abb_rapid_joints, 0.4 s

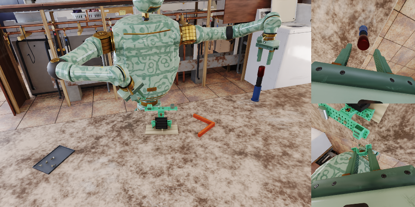R joints 89 44 -85 110 -92 94 12, 379 -99 937, -43 42 -80, 24 -80 -55, 23. L joints 122 108 -92 98 -149 141 -146, 280 629 1012, 0 1 -100, -98 -18 0, 56. Torso joints 274. Base. Camera 1248 -181 1392, -86 16 -49, 21 98 -5
T_ROB_R: MoveAbsJ [88.6,43.8,-84.7,110.1,-91.9,93.7,12.4], vmax, fine, tool0;
T_ROB_R: g_MoveTo 23.0;
T_ROB_L: MoveAbsJ [121.9,108.0,-91.8,97.7,-149.1,141.0,-145.6], vmax, fine, tool0;
T_ROB_L: g_MoveTo 56.0;
Set_torso [274.1];
Set_base [0.0,0.0,0.0];

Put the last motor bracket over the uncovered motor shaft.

T_ROB_R: MoveAbsJ [95.4,20.4,-88.4,87.4,-88.5,105.6,29.9], vmax, fine, tool0;
T_ROB_R: g_MoveTo 19.0;
T_ROB_L: MoveAbsJ [117.3,108.2,-86.5,97.7,-147.6,141.1,-145.8], vmax, fine, tool0;
Set_torso [263.8];
